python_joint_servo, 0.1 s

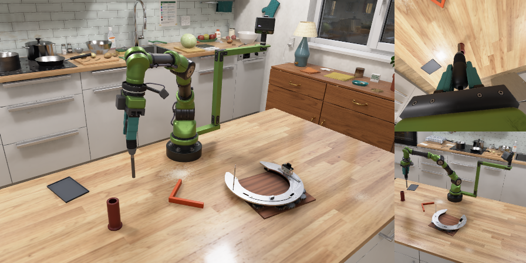R joints 34 34 -36 50 -24 116 2, 291 -412 330, -3 -15 -99, 97 -23 0, 31. Camera 1101 -796 747, -71 56 -42, 61 79 3
arm.servo_j([0.597, 0.588, -0.633, 0.876, -0.423, 2.019, 0.040])
arm.gripper.move(0.031)

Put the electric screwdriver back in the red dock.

arm.servo_j([0.728, 0.710, -0.616, 0.722, -0.387, 2.053, -0.022])
arm.gripper.move(0.000)
